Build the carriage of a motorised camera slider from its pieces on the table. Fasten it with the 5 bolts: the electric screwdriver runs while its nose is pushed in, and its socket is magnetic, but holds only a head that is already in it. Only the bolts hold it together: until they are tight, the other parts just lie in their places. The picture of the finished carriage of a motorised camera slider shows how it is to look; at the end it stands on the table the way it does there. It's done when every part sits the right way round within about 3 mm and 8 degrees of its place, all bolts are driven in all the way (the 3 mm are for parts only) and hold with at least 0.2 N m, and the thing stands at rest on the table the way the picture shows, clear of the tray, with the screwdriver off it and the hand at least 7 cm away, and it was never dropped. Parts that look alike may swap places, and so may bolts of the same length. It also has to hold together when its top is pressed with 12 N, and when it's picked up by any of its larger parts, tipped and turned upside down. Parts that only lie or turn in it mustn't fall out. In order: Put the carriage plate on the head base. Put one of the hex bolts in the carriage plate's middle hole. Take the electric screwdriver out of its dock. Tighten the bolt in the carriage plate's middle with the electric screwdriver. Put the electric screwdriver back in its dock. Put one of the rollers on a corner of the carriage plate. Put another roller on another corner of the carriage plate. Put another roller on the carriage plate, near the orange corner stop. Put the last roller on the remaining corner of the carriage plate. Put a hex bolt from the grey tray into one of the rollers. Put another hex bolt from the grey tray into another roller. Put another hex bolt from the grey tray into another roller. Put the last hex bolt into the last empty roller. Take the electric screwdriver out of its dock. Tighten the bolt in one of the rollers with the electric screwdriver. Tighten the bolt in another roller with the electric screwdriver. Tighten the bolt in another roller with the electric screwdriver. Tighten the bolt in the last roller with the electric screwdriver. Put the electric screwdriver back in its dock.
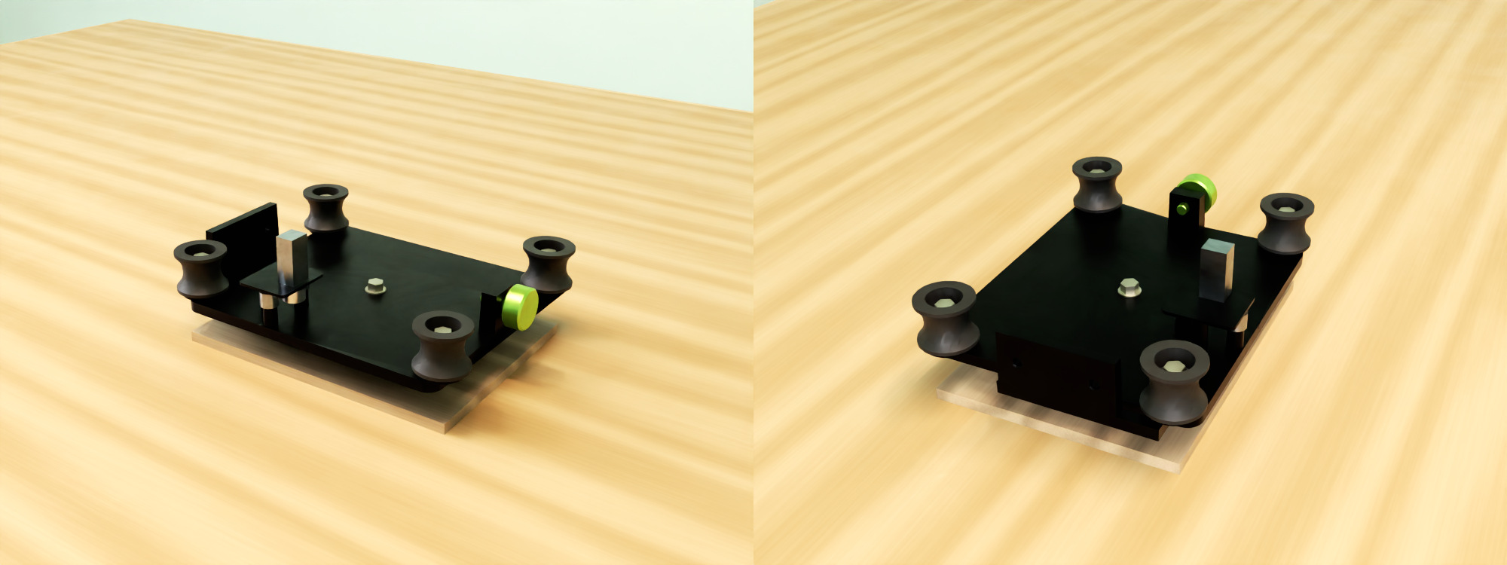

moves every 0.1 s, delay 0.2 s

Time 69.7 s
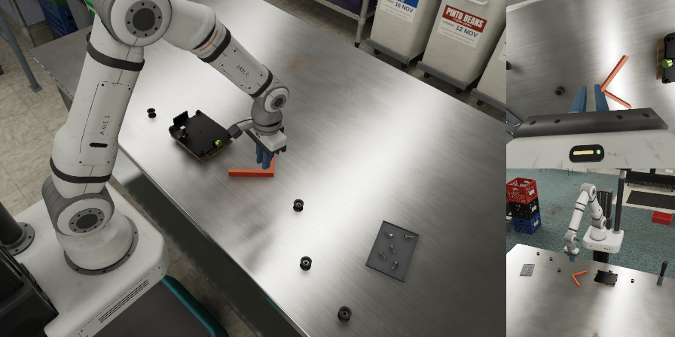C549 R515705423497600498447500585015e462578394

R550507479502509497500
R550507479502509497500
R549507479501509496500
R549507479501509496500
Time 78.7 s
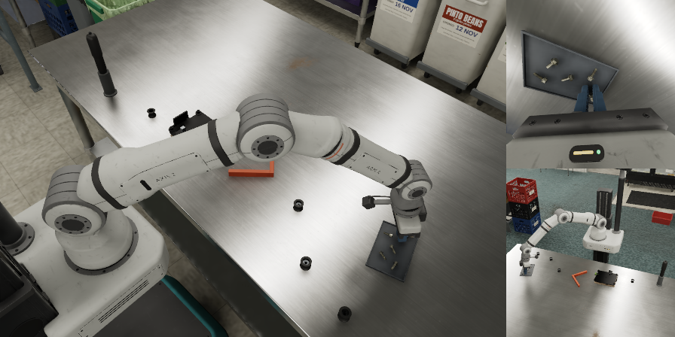C549 R598731385517598499504500600008e509625378

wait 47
R500494500
R500483500501500501500
R493474505501500505500
R480470512502499510500
R467476521503498513500
R458484527503498513500
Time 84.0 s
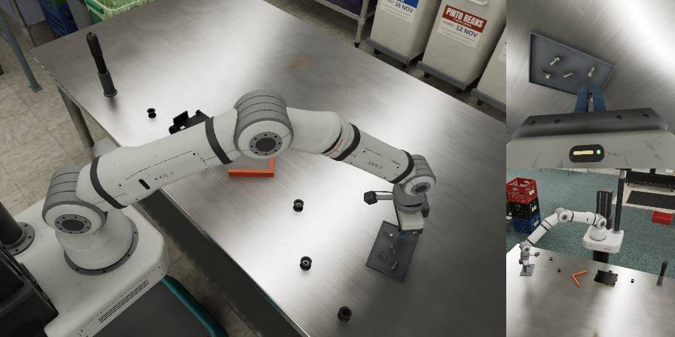C549 R596723386513599501504499600008e506621378

R454492530502498513500
R452495533502497513500
R452497532502497513500
R451497531501498513500
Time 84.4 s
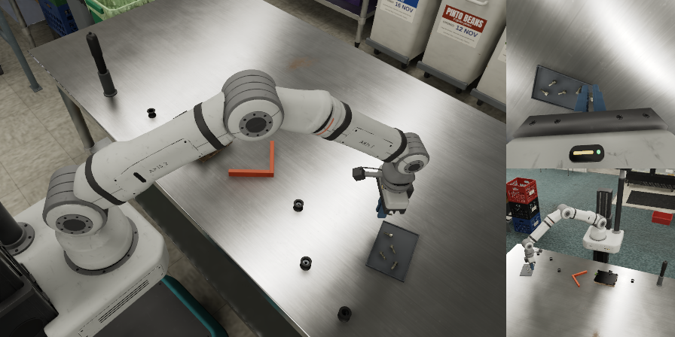C549 R582718396497600504502496600008e503614382

R451496531501498513500
R452494531501497513500
R452494531500497513500
R452495531500497514500
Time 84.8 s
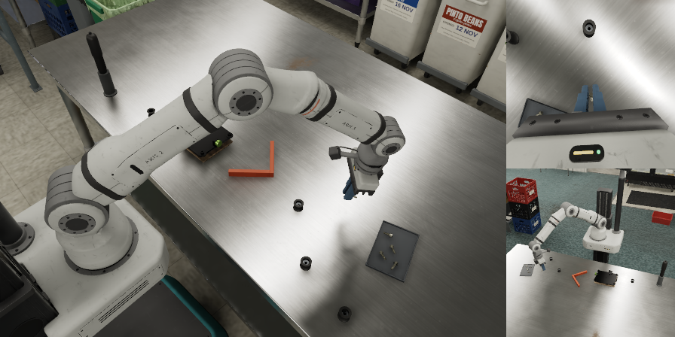C549 R562716410479598506499494600008e498608388

R451495530499497514500
R451495529499497513500
R451495530499497513500
R452495530499497513500
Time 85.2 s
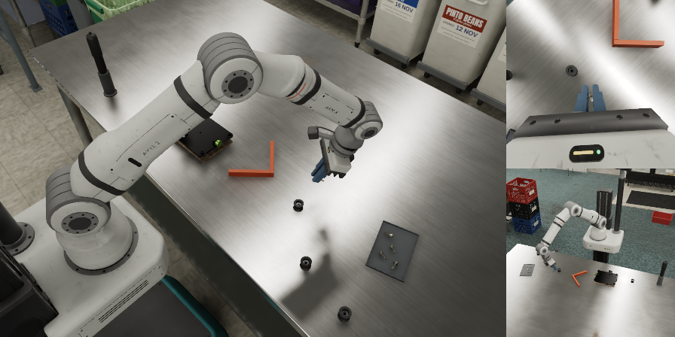C549 R542714423461592505496493600008e493605395

R453496531499497513500
R452495531498497513500
R452495531498497513500
R453495530497496513500
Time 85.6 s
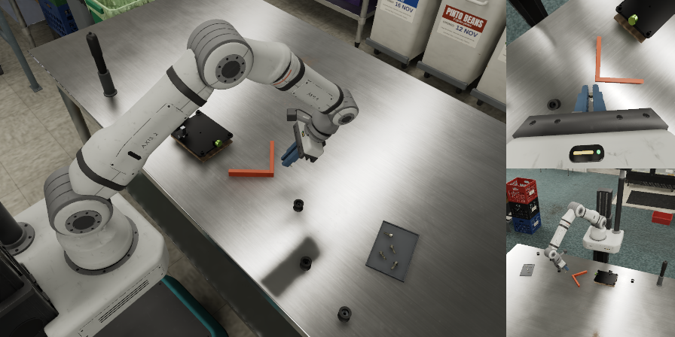C549 R522712436445584501493494600008e489604404

R454496529497496513500
R454495530497496512500
R454495530497496512500
R453495530497496512500
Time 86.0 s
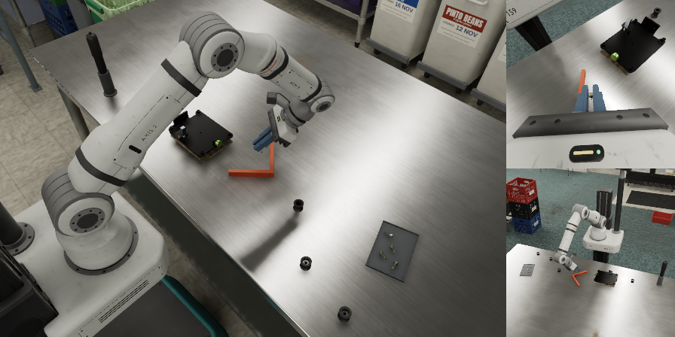C549 R503710449431572495488496599008e485606414

R454495532496496512500
R454494533496496512500
R454495532496496512500
R454496530496496513500
